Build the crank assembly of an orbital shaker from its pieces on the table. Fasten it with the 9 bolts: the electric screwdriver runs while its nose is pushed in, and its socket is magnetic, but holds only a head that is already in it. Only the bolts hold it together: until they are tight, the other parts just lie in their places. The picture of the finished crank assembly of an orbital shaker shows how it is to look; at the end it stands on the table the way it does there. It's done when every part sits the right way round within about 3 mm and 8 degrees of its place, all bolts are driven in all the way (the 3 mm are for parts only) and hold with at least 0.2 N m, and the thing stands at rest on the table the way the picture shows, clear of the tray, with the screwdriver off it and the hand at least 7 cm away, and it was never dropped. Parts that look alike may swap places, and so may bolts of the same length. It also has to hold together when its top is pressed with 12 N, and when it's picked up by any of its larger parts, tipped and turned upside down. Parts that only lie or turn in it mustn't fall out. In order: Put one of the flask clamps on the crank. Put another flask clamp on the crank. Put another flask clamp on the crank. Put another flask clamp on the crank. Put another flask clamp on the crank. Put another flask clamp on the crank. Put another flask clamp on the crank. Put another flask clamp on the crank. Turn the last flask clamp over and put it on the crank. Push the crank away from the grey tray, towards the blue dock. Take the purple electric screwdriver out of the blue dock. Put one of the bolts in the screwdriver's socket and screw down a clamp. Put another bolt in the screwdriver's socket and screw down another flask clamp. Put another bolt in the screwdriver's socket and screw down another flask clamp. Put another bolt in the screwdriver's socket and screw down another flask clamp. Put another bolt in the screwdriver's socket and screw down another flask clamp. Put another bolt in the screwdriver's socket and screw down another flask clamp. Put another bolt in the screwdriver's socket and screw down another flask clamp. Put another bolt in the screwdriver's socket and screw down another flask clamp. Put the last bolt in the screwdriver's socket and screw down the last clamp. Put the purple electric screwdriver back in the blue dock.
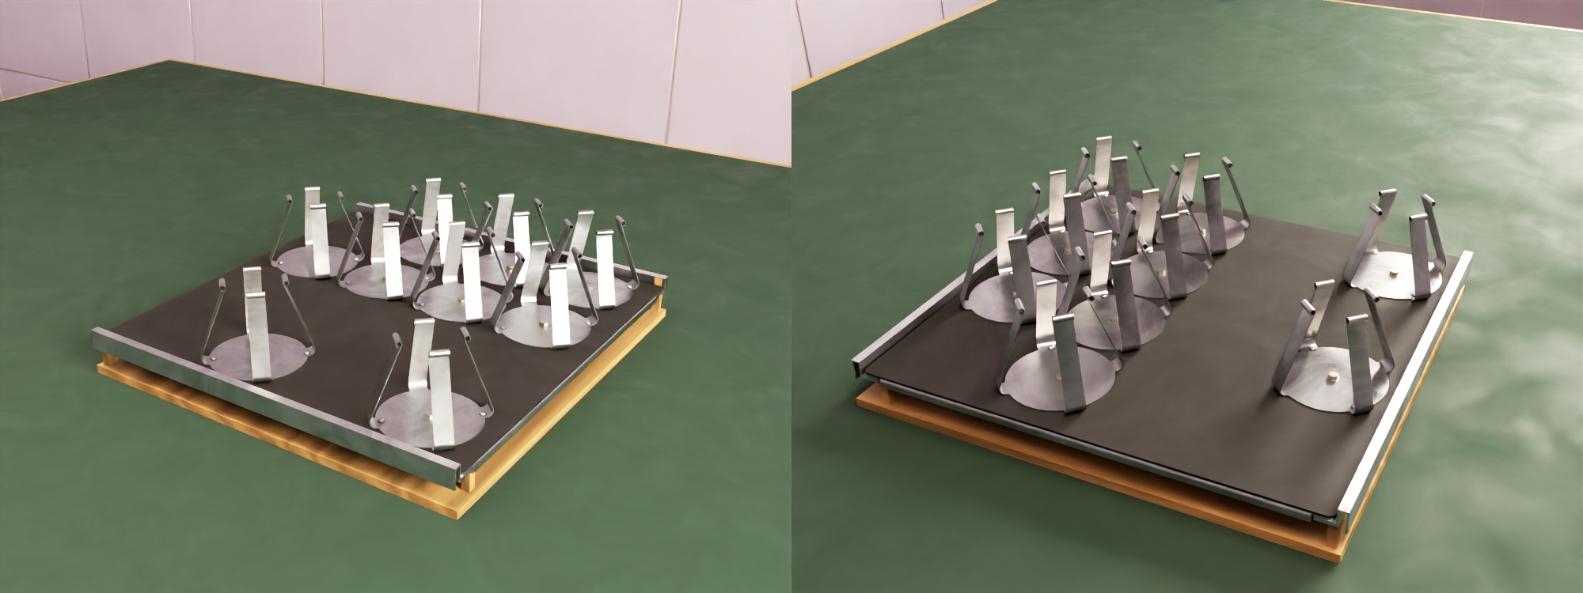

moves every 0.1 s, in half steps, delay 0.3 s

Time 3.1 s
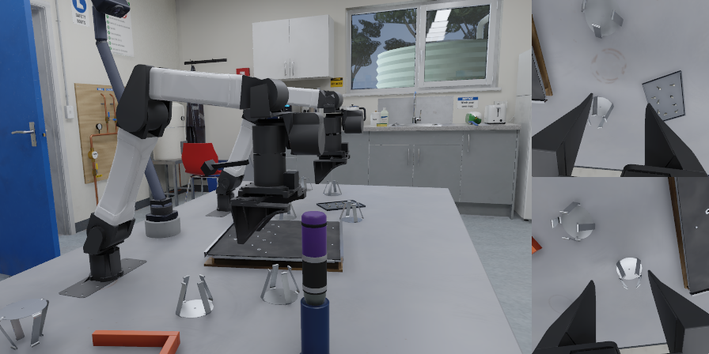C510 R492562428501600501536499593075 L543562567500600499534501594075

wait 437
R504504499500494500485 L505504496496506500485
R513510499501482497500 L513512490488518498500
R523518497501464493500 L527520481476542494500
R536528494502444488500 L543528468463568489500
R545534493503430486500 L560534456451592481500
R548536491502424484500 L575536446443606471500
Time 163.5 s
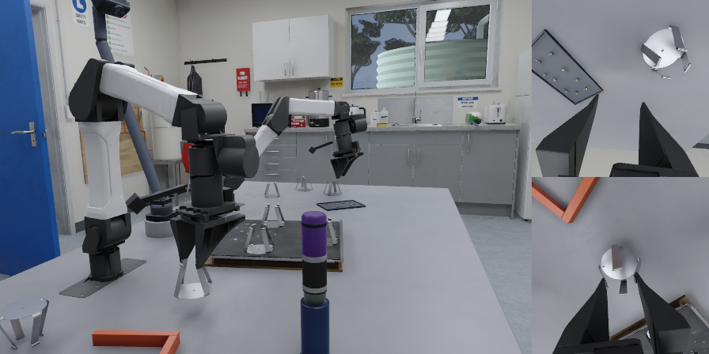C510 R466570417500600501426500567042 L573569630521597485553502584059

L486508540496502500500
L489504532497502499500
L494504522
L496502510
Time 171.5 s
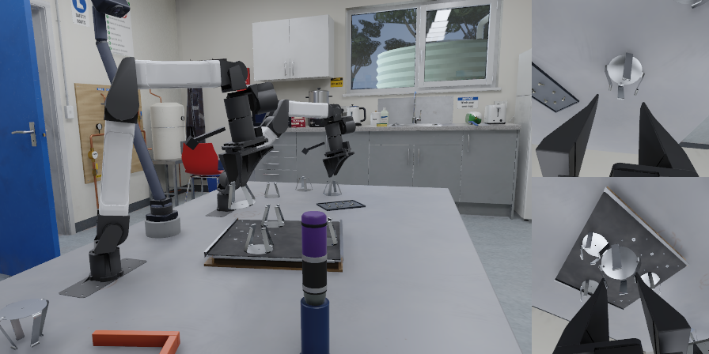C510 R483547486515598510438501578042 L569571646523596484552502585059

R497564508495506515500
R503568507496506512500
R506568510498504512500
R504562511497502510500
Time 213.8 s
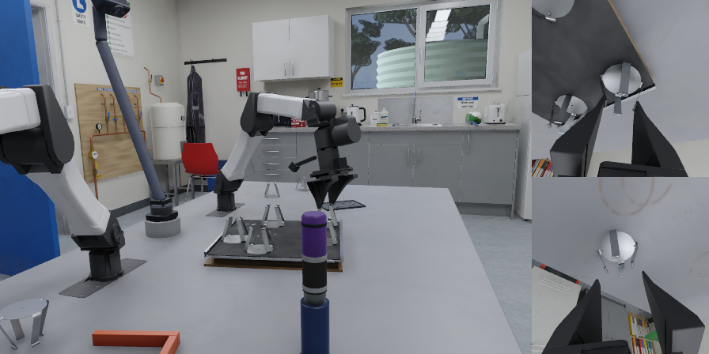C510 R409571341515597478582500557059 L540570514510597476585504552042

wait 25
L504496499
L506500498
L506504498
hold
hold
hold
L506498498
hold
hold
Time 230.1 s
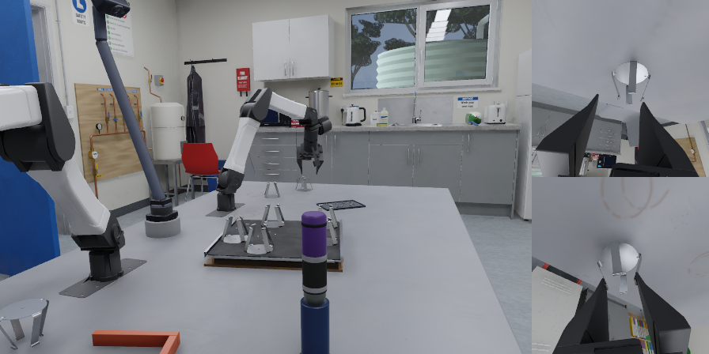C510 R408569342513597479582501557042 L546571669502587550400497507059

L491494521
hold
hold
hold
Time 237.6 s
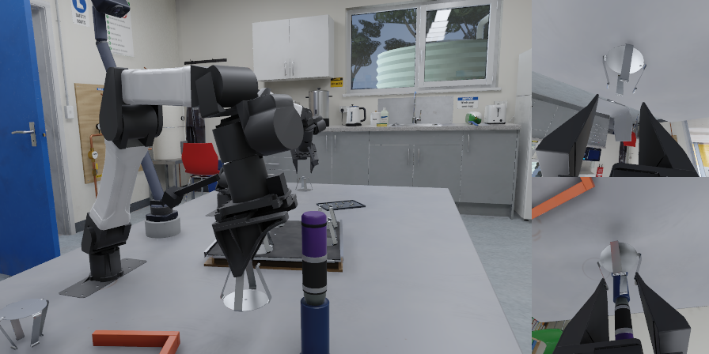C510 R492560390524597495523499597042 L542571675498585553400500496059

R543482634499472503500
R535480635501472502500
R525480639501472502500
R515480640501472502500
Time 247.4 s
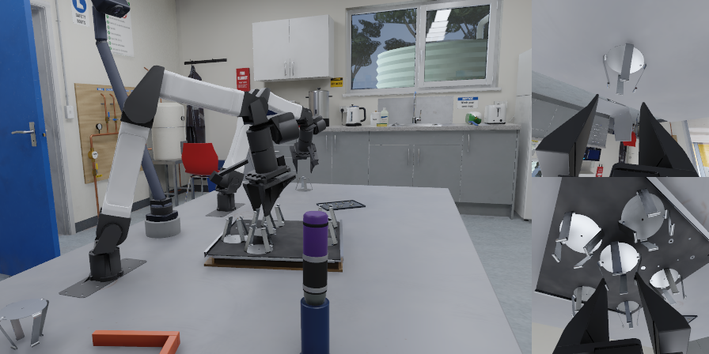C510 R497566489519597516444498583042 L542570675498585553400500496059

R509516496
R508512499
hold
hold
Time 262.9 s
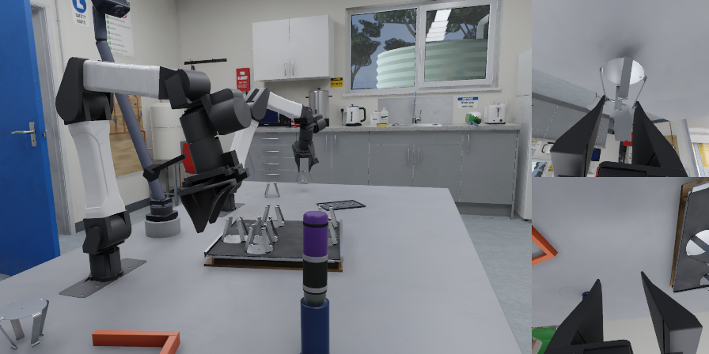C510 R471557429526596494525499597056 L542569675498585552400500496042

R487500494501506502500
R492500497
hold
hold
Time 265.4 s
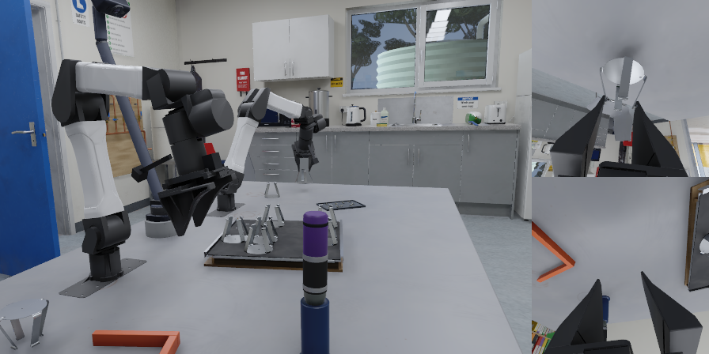C510 R465557425524597492535499594056 L542569675498585552400500496042

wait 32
R496500501 L499490498
L499478498500498500500
L501458493501502502500
L505440485499506503500
L512438465494518507500
L524450436489536511500
L537470403485558517500
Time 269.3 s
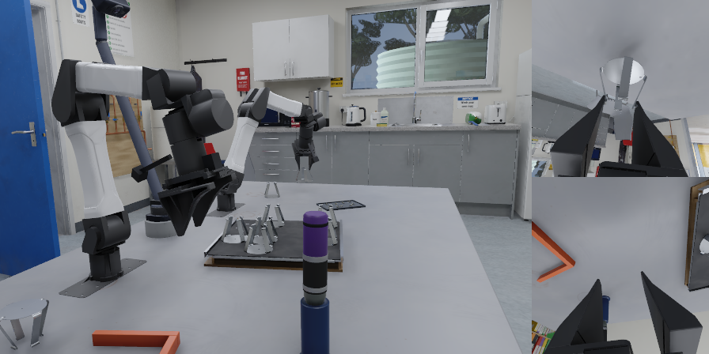C510 R465557425524597492535499594056 L543566675498585553400501496042

L549488375480576521500
L553494358480590521500
L552494350480596519500
L544494347481602518500
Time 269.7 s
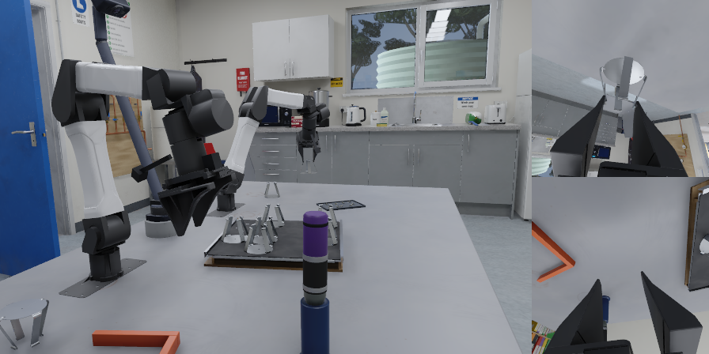C510 R465557425524597492535499594056 L548558669504585552400500508042

L537492345483604517500
L531492345485606517500
L525492343487608516500
L518492342487610516500
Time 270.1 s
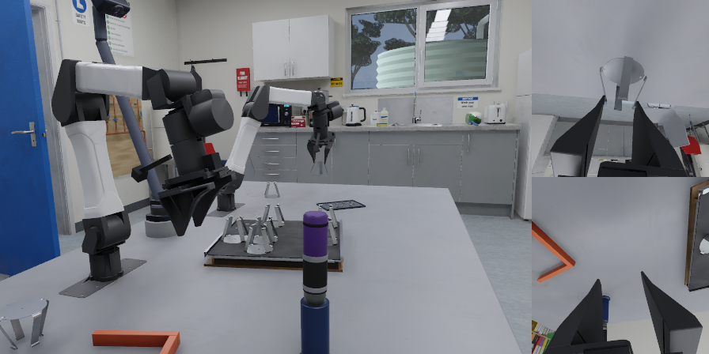C510 R465557425524597492535499594056 L557557648516590540413493549042

L508490342488610513500
L500488345489610511500
L494486345488610509500
L489486349490610508500
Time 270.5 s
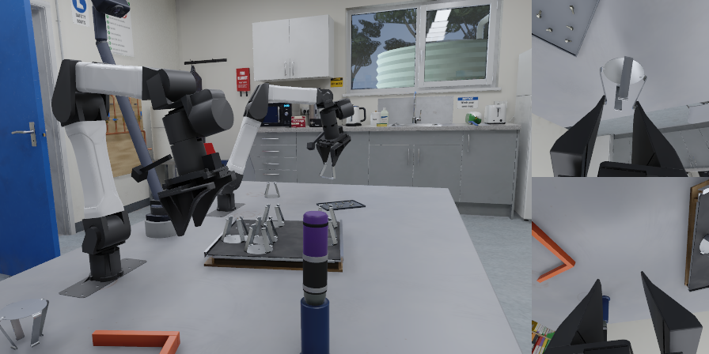C510 R465557425524597492535499594056 L562557625526594524448492585042

L484488353490610506500
L481488355489612504500
L474488355489612504500
L467486354488612503500
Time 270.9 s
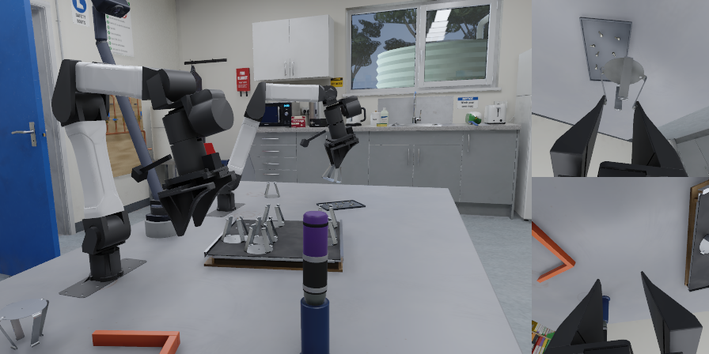C510 R465557425524597492535499594056 L563555601529595505497496600042

L458488353487612501500
L448492355487610501500
L441490358487610499500
L433486361485610495500
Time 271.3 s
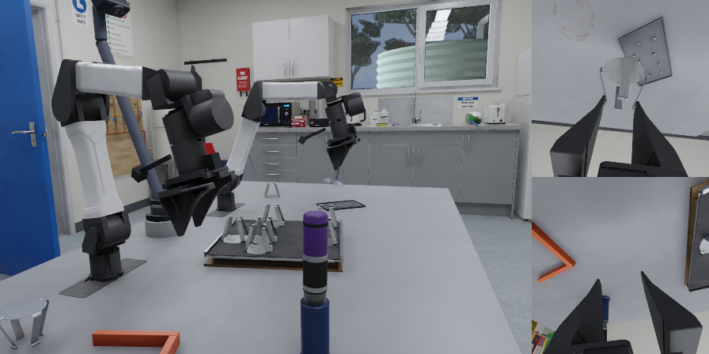C510 R465557425524597492535499594056 L561553579526596486548500588042

L426482364483608494500
L417480369481608495500
L409480375478606494500
L403480375478604494500
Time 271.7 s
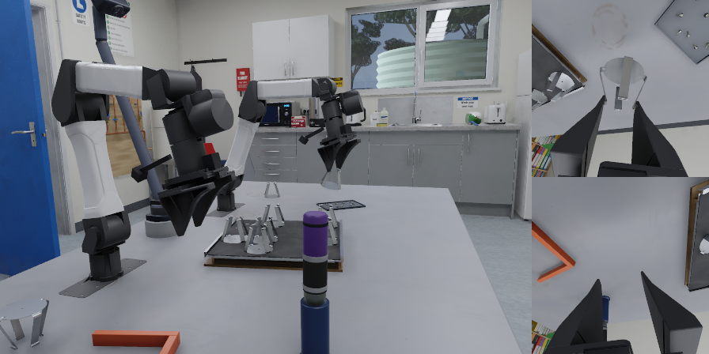C510 R465557425524597492535499594056 L554552557515594470585503552042

L400482374475602493500
L395482378474600493500
L389480385472598494500
L382478394472596494500
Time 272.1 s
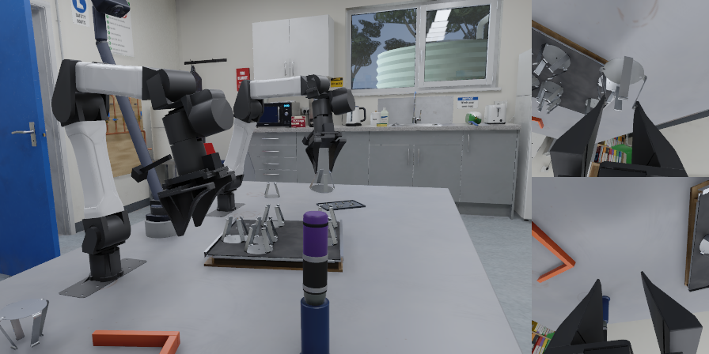C510 R465557425524597492535499594056 L541550537499591459600503504042

L374478402470596495500
L373480413471590497500
L376482427471586497500
L394494441474572500500
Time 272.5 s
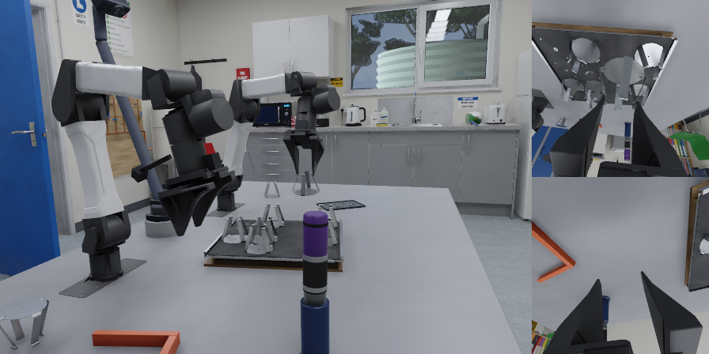C510 R465557425524597492535499594056 L525548519481586453591497458042

L419514455480556504500
L448532471489536504500
L473544485498520505500
L492556490503510503500
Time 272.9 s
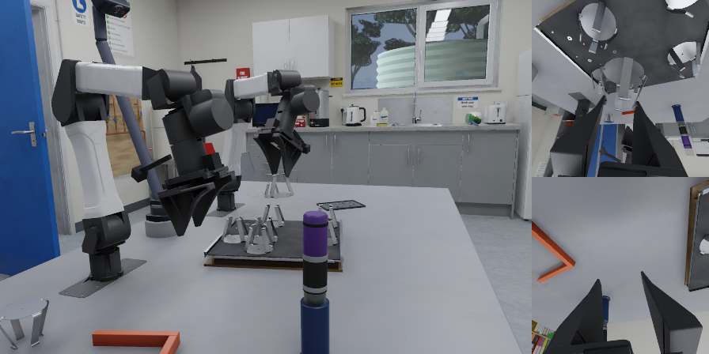C510 R465557425524597492535499594056 L507546507463581455566488425042

L504562490507504501500
L507568491509502501500
L507570491509500501500
L506562493507500501500
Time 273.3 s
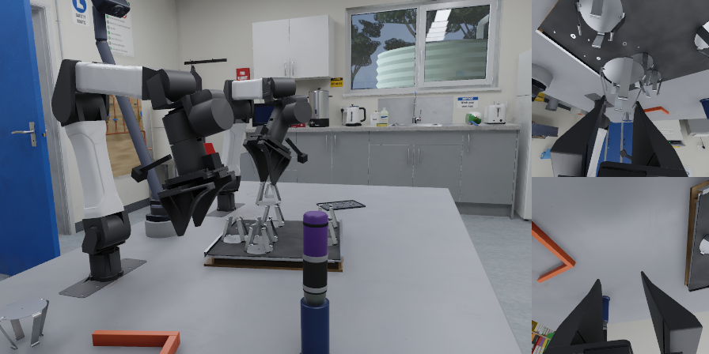C510 R465557425524597492535499594056 L501551505454579460554489417042

L506550493504500500500
L505532491
L505518491501500497500
hold
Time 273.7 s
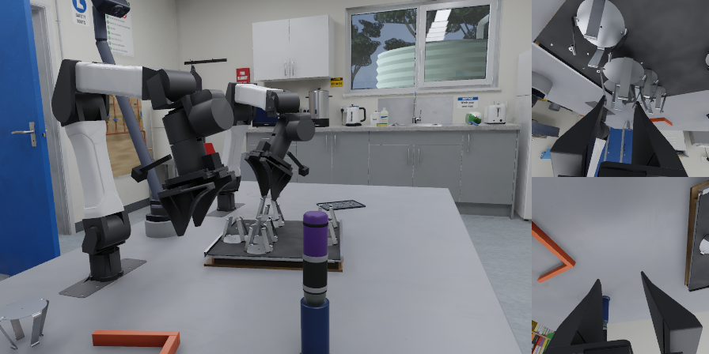C510 R465557425524597492535499594056 L500561505452580465554496416042

L505506496
hold
hold
hold
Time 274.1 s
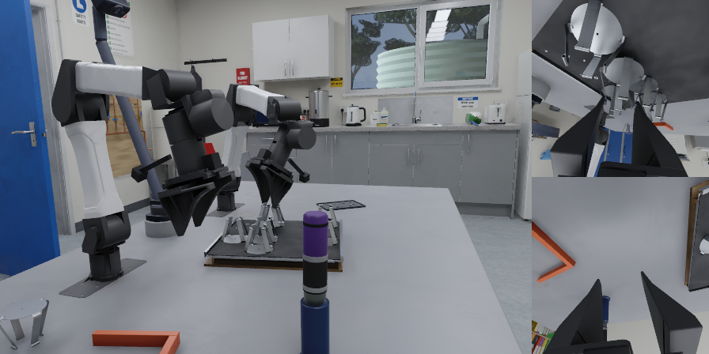C510 R465557425524597492535499594056 L501565504451580466554497416042

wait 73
L500510494
L496516491
L499520492
L505520496
L509516496
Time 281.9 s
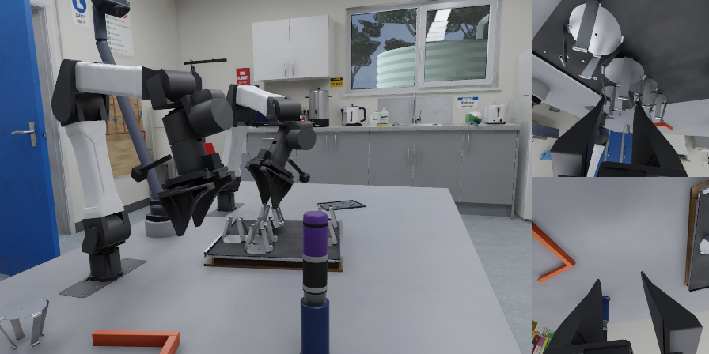C510 R465557425524597492535499594056 L501565504452581466554497416042

hold
hold
hold
hold
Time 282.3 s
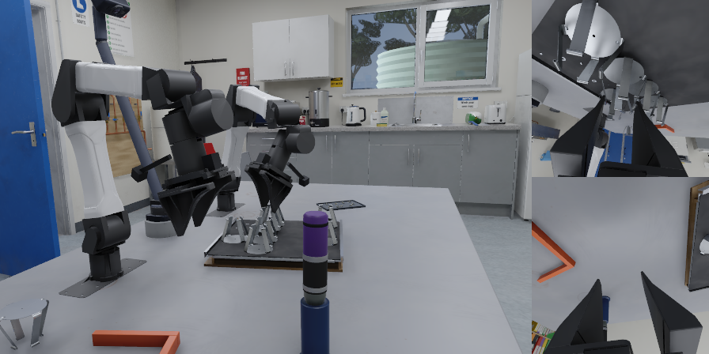C510 R465557425524597492535499594056 L500568503452581466554497416042

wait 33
L503506501
hold
hold
hold
hold
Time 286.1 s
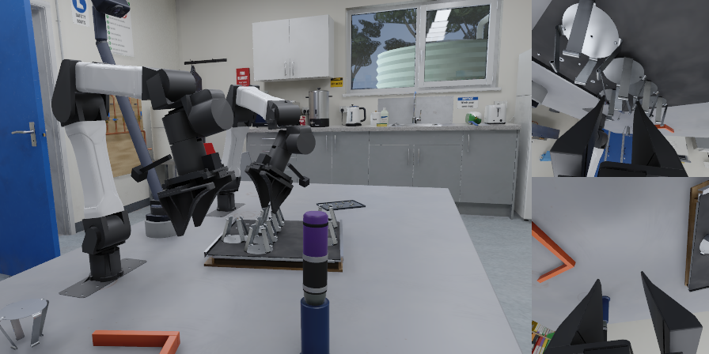C510 R465557425524597492535499594056 L501568503452581466554496416042

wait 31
L504504500
L504508500
L503510501
L502510499
hold
hold
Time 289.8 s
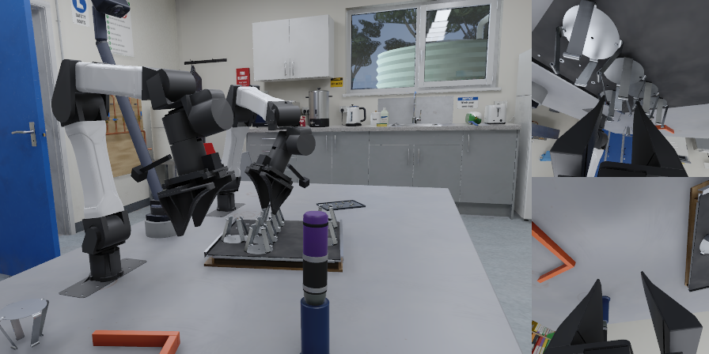C510 R465557425524597492535499594056 L501569503452581466554497416042

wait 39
L504504499499500498514
hold
hold
hold
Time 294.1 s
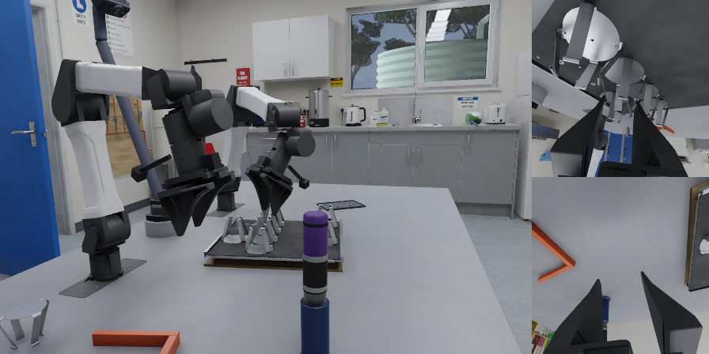C510 R465557425524597492535499594056 L501569503452581466554497416042

hold
L502500499
L500494500500500500500
L500482500
L498468501501500502500
L502456506
L508452514505494502503
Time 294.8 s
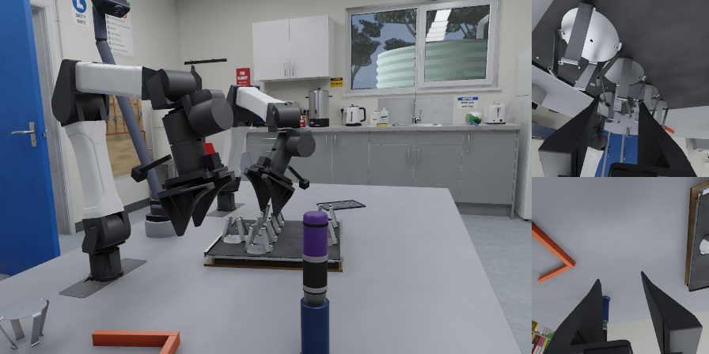C510 R465557425524597492535499594056 L501570503452581466554497416056

L529460534510482504500
L551472553515470505500
L576488577521454504500
L593498592524444506500
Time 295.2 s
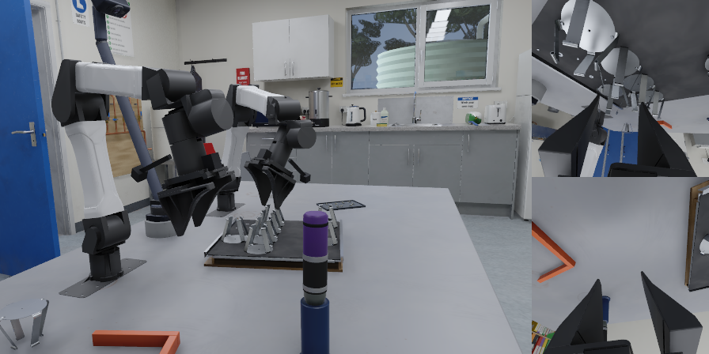C510 R465557425524597492535499594056 L502564502453580464554494416059

L603506605526436505500
L604512614526432505500
L598508620526428505500
L591504625526428505500
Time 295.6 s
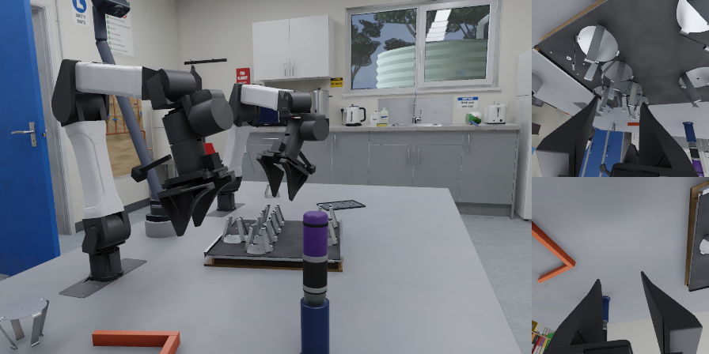C510 R465557425524597492535499594056 L512561510458582461568500427059

L582502629524426506500
L574504636524424506500
L563506636523422508500
L556510635523422508500
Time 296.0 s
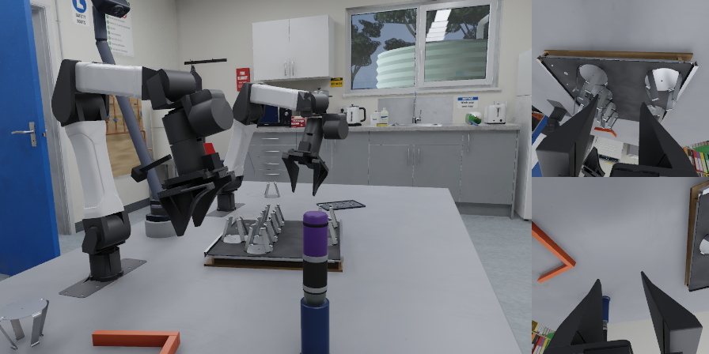C510 R465557425524597492535499594056 L528562528469585458589510455059

L548510636523420508500
L540512637521420509500
L529512643521418509500
L521512649521416509500
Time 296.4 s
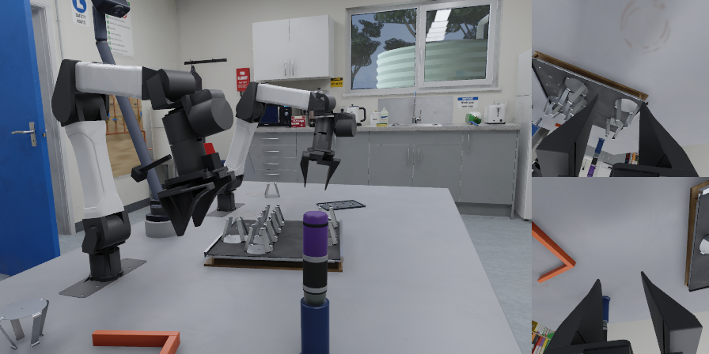C510 R465557425524597492535499594056 L539563548482589458598516492059

L511510651520414511500
L505508651520414511500
L492504647520412511500
L481504646518410512500
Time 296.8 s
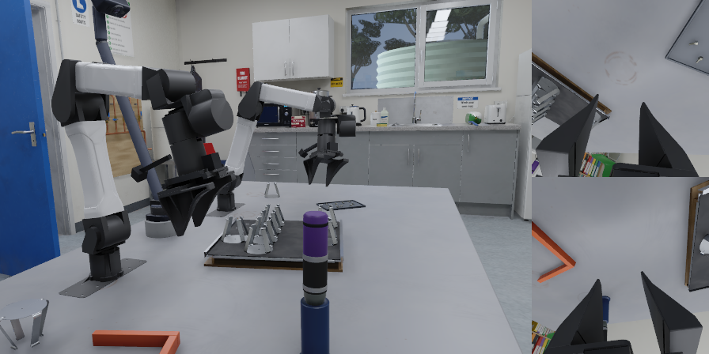C510 R465557425524597492535499594056 L544565570493592461593521532059

L467502643519408514500
L456502643519406514500
L446504640517406515500
L437506639517404515500
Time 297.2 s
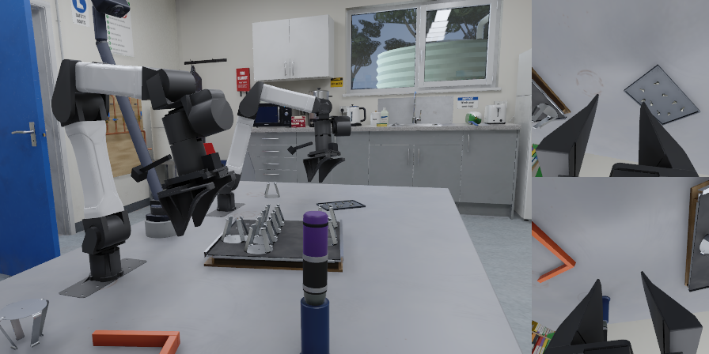C510 R465557425524597492535499594056 L543566593502595468569521569059

L430508632515402516500
L427508624515402516500
L424506612515404516500
L424506600515408516500
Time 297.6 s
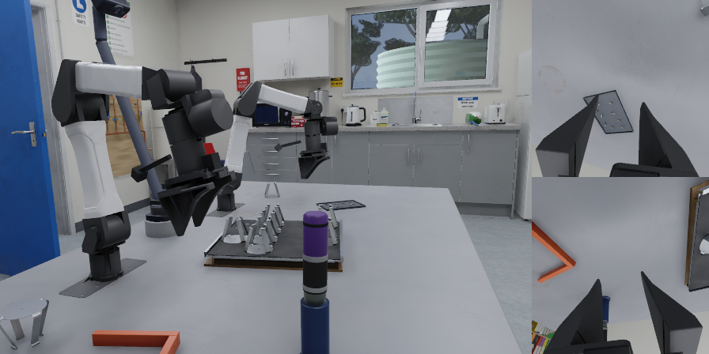C510 R465557425524597492535499594056 L536567614508597478529519594059

L427506581514416514500
L432506566512424513500
L440506554513432510500
L447506549512440508500
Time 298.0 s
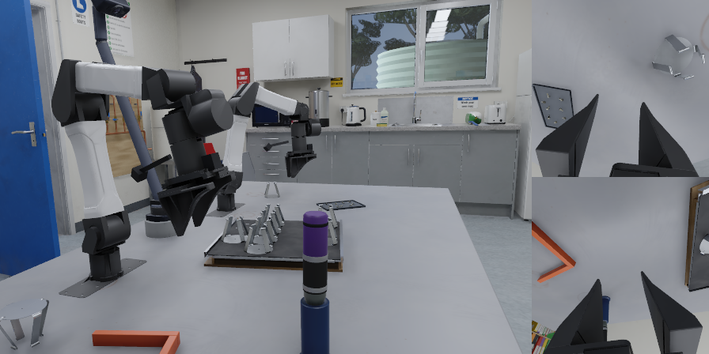C510 R465557425524597492535499594056 L524568633508599487482514597059

L453506543511448506500
L458504536509456505500
L468504528509464505500
L478502520506474504500
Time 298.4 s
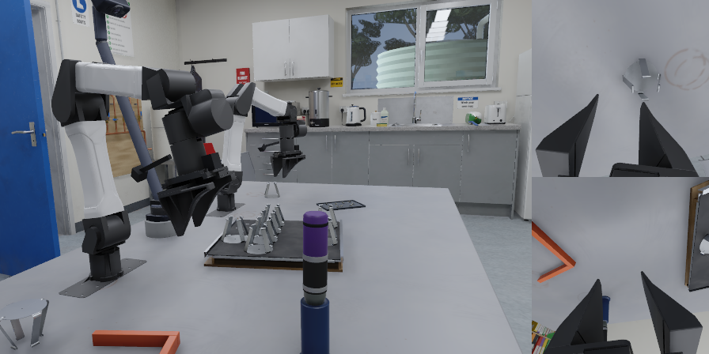C510 R465557425524597492535499594056 L514569642506600495449508586059

hold
L493500509
hold
hold
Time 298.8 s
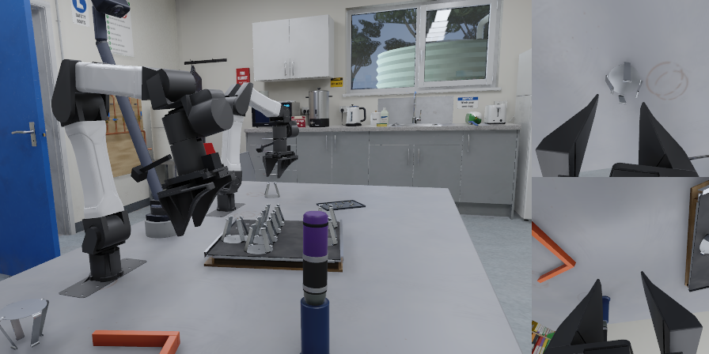C510 R465557425524597492535499594056 L508570646503600498433503575059

hold
L501500502
hold
hold
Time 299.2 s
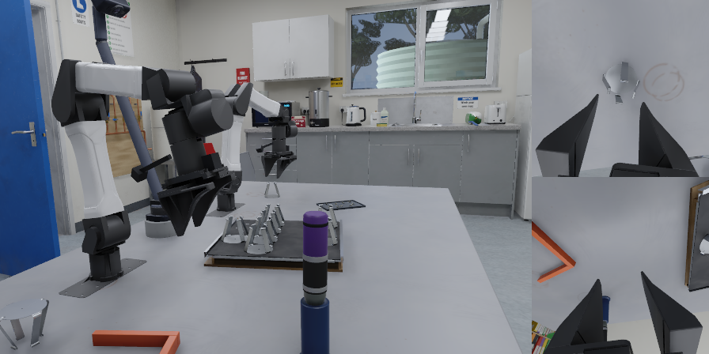C510 R465557425524597492535499594056 L508570647503600499431503572059

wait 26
L499504503
L499512503
L499522503502498499500
L501532502499498498500
L503536503
L506538504499500496500
L508534503
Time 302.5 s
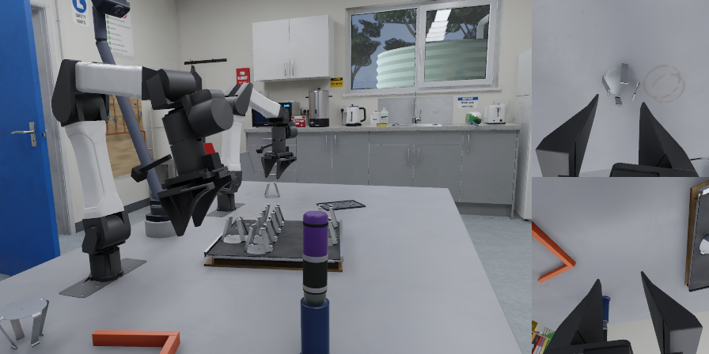C510 R465557425524597492535499594056 L507571646503600499431503572059

L510524504
L509516505
hold
hold
